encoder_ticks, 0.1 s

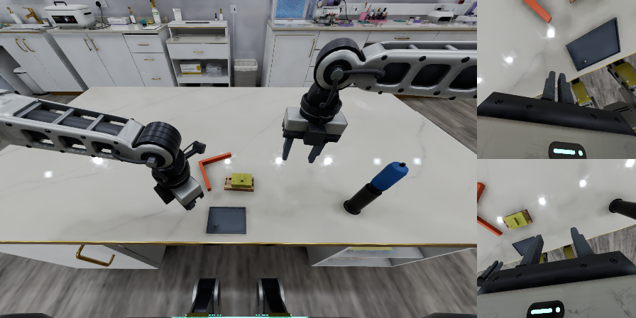R joints 103 44 -100 114 -82 86 -103, 395 -152 944, 1 0 -100, -15 -99 0, 55. L joints 97 41 -112 129 -97 73 46, 314 132 848, 0 0 -100, -67 -74 0, 7. Torso joints 367. Base. Head 0 48. Camera 119 0 1239, 67 0 -74, 0 -100 0
3224,2549,916,3348,1119,3023,881,55,3156,2520,769,3521,945,2880,2571,7,367,0,0,2048,2048,2594

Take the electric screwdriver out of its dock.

3257,2641,926,3381,1149,3064,837,55,3129,2446,765,3497,921,2866,2526,9,375,0,0,2048,2048,2593
